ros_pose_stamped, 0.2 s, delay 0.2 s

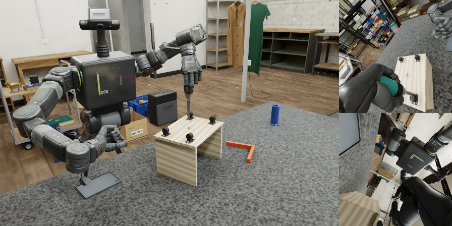R 506 -130 172, 9 98 -15, -99 11 8, 2, tips 17 35 107, 18 60 108, 6 44 74, -10 40 66, -21 39 59. L 505 167 304, 1 3 -100, -87 50 1, 27, tips 16 -21 124, 24 -63 125, 7 -63 125, -11 -43 56, -22 -42 51. Base. Camera 1324 -484 600, -78 52 -35, 57 82 -4
right_pose: {position: {x: 0.5063, y: -0.1303, z: 0.1723}, orientation: {x: -0.487, y: 0.581, z: 0.457, w: 0.464}}
right_gripper: {position: 0.0018}
right_thumb: {thumb_x: 0.0175, thumb_y: 0.0349, thumb_z: 0.1066}
right_index: {index_x: 0.0182, index_y: 0.0598, index_z: 0.1080}
right_middle: {middle_x: 0.0061, middle_y: 0.0435, middle_z: 0.0739}
right_ring: {ring_x: -0.0100, ring_y: 0.0400, ring_z: 0.0660}
right_little: {little_x: -0.0210, little_y: 0.0395, little_z: 0.0594}
left_pose: {position: {x: 0.5052, y: 0.1668, z: 0.3035}, orientation: {x: -0.501, y: 0.865, z: 0.011, w: 0.011}}
left_gripper: {position: 0.0274}
left_thumb: {thumb_x: 0.0156, thumb_y: -0.0206, thumb_z: 0.1239}
left_index: {index_x: 0.0242, index_y: -0.0630, index_z: 0.1250}
left_middle: {middle_x: 0.0068, middle_y: -0.0630, middle_z: 0.1253}
left_ring: {ring_x: -0.0106, ring_y: -0.0429, ring_z: 0.0562}
left_little: {little_x: -0.0221, little_y: -0.0416, little_z: 0.0506}
base: {forward: 0.0000, left: 0.0000, turn_left: 0.000}

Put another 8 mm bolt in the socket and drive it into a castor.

right_pose: {position: {x: 0.5066, y: -0.1301, z: 0.1721}, orientation: {x: -0.487, y: 0.581, z: 0.458, w: 0.464}}
right_gripper: {position: 0.0016}
right_thumb: {thumb_x: 0.0180, thumb_y: 0.0352, thumb_z: 0.1061}
right_index: {index_x: 0.0189, index_y: 0.0594, index_z: 0.1072}
right_middle: {middle_x: 0.0061, middle_y: 0.0437, middle_z: 0.0742}
right_ring: {ring_x: -0.0101, ring_y: 0.0399, ring_z: 0.0658}
right_little: {little_x: -0.0216, little_y: 0.0395, little_z: 0.0588}
left_pose: {position: {x: 0.5049, y: 0.1668, z: 0.3005}, orientation: {x: -0.501, y: 0.865, z: 0.012, w: 0.011}}
left_gripper: {position: 0.0126}
left_thumb: {thumb_x: 0.0170, thumb_y: -0.0463, thumb_z: 0.1168}
left_index: {index_x: 0.0216, index_y: -0.0520, index_z: 0.1220}
left_middle: {middle_x: 0.0062, middle_y: -0.0529, middle_z: 0.1211}
left_ring: {ring_x: -0.0103, ring_y: -0.0431, ring_z: 0.0561}
left_little: {little_x: -0.0216, little_y: -0.0415, little_z: 0.0510}
base: {forward: 0.0000, left: 0.0001, turn_left: 0.000}
